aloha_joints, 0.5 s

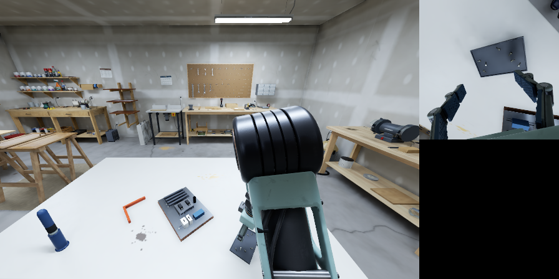R joints -27 22 -36 132 52 17 72, 470 -35 99, 32 -2 -95, -77 58 -27, 110. Torso joints 306. Base. Camera 13 135 721, 93 0 -37, 0 -100 0
[-0.468, 0.389, -0.620, 2.298, 0.913, 0.294, 1.265, 0.80, 0.306, 0.000, 0.000, 0.000]

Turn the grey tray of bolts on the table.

[-0.578, 0.452, -0.755, 2.282, 0.931, 0.394, 1.628, 0.80, 0.306, 0.000, 0.000, 0.000]
